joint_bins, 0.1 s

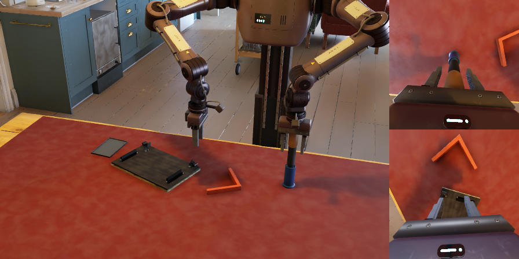R joints 80 40 -111 91 -63 -8 -129, 466 -198 173, 0 0 -100, 100 0 0, 50. L joints 85 33 -122 101 -56 -11 -24, 412 148 159, 1 0 -100, 0 -100 0, 60. Torso joints 897. Base. Camera 1922 252 1007, -85 -27 -46, -30 95 -1

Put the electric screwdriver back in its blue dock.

128 128 128 128 128 128 128 115 128 128 128 128 128 128 128 144 128 128 128 128
